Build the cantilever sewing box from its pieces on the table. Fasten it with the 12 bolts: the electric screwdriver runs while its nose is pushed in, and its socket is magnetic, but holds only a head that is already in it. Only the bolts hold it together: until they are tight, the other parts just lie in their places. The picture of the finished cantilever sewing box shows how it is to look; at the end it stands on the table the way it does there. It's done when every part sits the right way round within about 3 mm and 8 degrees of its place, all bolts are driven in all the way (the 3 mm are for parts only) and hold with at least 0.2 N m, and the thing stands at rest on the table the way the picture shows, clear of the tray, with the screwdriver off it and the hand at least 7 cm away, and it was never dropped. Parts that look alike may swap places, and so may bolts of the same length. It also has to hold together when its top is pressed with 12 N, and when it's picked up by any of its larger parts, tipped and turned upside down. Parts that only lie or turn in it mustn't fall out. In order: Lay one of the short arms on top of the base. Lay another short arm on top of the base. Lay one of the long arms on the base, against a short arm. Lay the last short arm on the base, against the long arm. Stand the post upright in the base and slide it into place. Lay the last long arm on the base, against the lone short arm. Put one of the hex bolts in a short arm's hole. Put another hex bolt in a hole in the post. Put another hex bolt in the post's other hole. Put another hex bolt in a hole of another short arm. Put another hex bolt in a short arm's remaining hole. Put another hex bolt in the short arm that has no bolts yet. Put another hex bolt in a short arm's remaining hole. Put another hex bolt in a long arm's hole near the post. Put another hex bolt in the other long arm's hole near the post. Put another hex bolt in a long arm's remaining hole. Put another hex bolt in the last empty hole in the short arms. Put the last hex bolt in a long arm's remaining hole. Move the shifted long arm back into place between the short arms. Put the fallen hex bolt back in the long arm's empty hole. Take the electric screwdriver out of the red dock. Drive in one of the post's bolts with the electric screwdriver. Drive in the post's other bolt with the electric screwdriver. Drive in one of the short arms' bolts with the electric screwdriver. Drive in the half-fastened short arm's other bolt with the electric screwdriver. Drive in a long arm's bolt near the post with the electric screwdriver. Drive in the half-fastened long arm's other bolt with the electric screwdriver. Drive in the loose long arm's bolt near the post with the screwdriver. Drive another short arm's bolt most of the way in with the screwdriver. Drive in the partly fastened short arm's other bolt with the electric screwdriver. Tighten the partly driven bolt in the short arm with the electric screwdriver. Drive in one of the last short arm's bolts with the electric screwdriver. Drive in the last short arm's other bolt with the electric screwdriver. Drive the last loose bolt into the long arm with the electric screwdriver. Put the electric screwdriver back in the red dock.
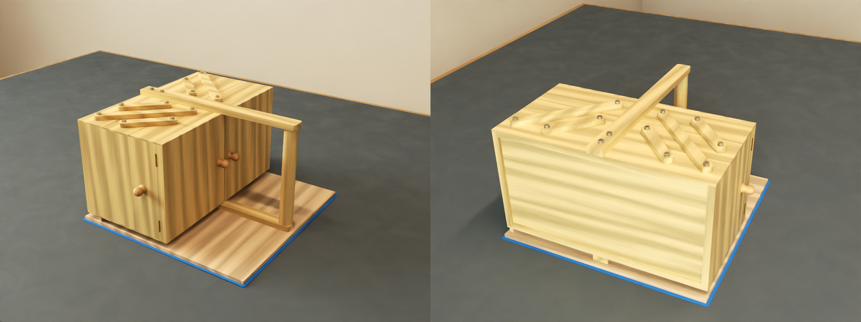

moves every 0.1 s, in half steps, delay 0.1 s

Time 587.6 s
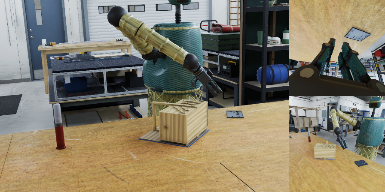C513 R598607727563576513498485599020e465499754

R522514517475472505500
R522514519475470505500
R522514517477470505500
R520516515477470503500
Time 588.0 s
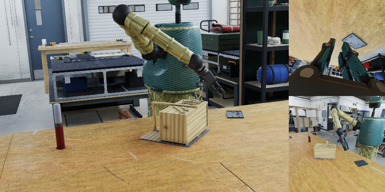C513 R603610731558580512477503597020e473497752

R520514515477470503500
R520514517477470503507
R520514519477470505500
R519516521479470505500
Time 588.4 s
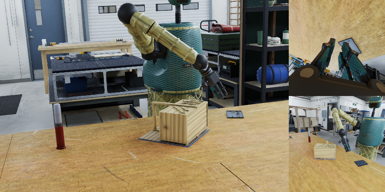C513 R607613734554584511455517588020e481495751

R520514519479470505500e533498494
R520514517481468504500
R520512515481468504500
R520514517481468506500
